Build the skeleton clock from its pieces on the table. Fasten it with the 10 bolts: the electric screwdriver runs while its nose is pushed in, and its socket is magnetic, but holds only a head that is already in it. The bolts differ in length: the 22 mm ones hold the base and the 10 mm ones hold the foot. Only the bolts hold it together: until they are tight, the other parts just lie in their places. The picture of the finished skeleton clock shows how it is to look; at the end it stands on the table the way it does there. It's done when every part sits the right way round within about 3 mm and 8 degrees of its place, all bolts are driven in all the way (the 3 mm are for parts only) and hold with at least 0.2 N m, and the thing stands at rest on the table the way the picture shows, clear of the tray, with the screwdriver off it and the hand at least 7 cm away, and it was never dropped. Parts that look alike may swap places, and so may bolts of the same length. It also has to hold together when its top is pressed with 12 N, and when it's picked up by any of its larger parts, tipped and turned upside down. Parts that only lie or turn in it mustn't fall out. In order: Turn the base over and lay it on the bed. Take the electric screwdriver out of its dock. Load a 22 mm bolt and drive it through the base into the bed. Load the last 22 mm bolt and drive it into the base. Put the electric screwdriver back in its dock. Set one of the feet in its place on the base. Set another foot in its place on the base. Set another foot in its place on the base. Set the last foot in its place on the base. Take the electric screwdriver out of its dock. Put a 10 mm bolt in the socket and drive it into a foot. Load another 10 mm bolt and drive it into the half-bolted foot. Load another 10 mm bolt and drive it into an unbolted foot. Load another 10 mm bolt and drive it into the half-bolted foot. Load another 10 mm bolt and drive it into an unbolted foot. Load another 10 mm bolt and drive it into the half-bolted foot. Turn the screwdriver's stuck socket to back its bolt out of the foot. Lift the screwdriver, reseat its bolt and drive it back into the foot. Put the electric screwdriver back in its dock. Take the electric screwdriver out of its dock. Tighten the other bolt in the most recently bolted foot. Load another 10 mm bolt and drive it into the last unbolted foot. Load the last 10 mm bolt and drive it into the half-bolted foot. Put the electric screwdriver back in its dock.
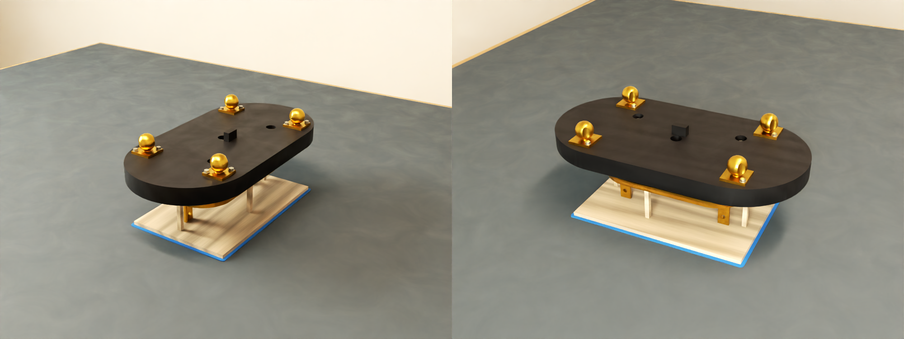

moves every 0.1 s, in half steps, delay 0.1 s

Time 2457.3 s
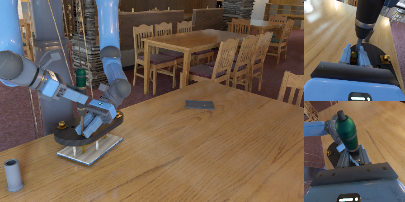C523 R450579453574553541545506411029e375569499 L447609450452540422415499552024e455572572

R489482506501500494500
R491482509497500496500
R495486507
R501486504503498504500
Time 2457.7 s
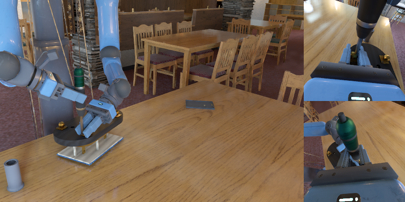C523 R449578453576552540545504411029e374569501 L447608450452540422415499552024e455572572

R502486502505498505500
R500486498509498503500
R496486499508500499500
R490486502505500495500
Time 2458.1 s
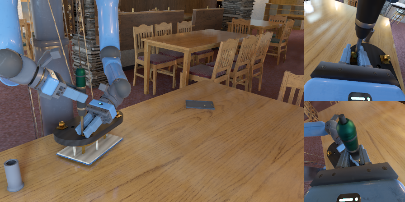C523 R450578453574553541545506411030e375569499 L447608450452540422415499552024e455572572

R489482506503500495500
R491482509499498496500
R497484509500498500500
R501484506503498504500
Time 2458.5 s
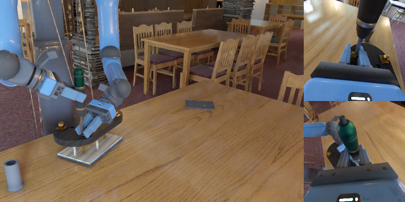C523 R449577453576552540545504411029e374569500 L447608450452539422415500553024e455572572

R502486500505500505500
R498484498507500503500
R494486501506500499500
R492484503504500497500
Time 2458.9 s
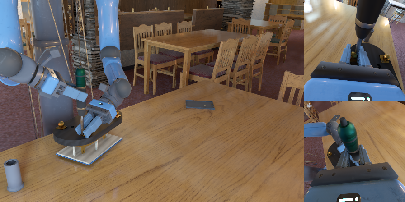C523 R450577453574553541545506411029e375569499 L447609450451539422415499553024e455572572

R493484505504500497500
hold
hold
R496488503
